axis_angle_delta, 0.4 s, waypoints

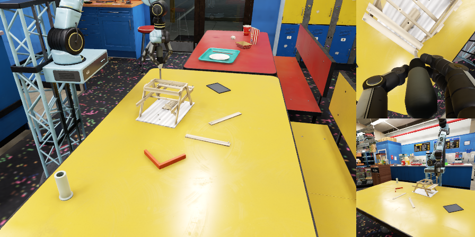R 505 190 244, -2 -2 -100, -94 -33 3, 24, tips 0 -22 175, 30 18 177, 0 26 177, -30 95 177. Base. Camera 826 -1326 729, -12 86 -49, 99 14 -1

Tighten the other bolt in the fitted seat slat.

position: 0.1 0.0 0.1; rotation: 0.82 -0.57 -0.01 0.1; gripper: 0.9; thumb: 0.0 2.4 -1.1; index: 0.0 -1.9 -0.8; middle: 0.0 -2.2 -0.8; ring: 0.0 0.0 0.0
base: 0.0 0.0 0.0
